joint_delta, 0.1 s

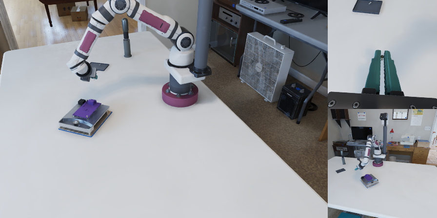R joints 2 50 95 -73 80 -50, 359 -189 91, -30 -70 -64, -87 48 -11, 6. Camera 478 984 721, -30 -75 -59, -93 38 0

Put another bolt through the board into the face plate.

R392563448444650468494
